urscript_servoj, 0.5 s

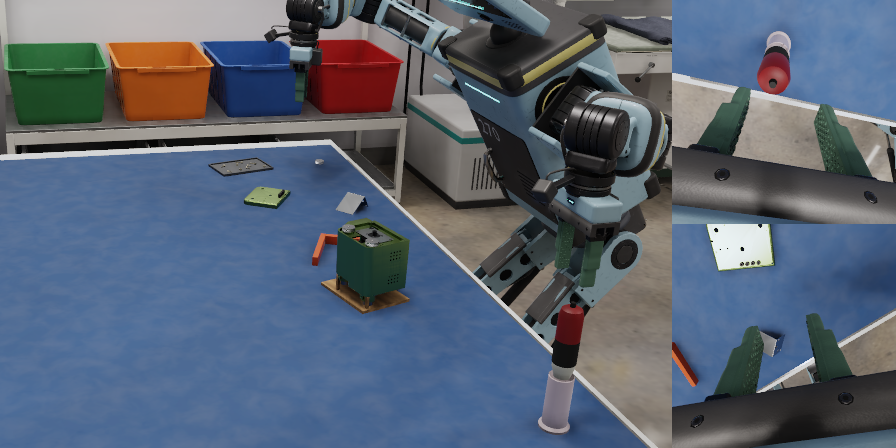R joints 152 53 -111 103 -71 91 -109, 498 -301 254, 1 -1 -100, -42 -91 1, 39. L joints 156 75 -112 43 -94 105 145, 395 765 261, 0 1 -100, 0 -100 -1, 56. Torso joints 366. Base. Camera 1135 1818 807, -31 -88 -37, -95 31 5
servoj([2.6534, 0.9316, -1.9331, 1.7941, -1.2370, 1.5929, -1.8977]) # right
rq_move(166) # right
servoj([2.7141, 1.3166, -1.9467, 0.7421, -1.6436, 1.8301, 2.5320]) # left
rq_move(124) # left
set_torso([0.366])
set_base([0.000, 0.000, 0.0000])

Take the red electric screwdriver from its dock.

servoj([2.6533, 0.9325, -1.9331, 1.7943, -1.2372, 1.5926, -1.8985]) # right
servoj([2.7150, 1.3173, -1.9466, 0.7447, -1.6444, 1.8306, 2.5336]) # left
set_base([0.000, 0.015, 0.0000])
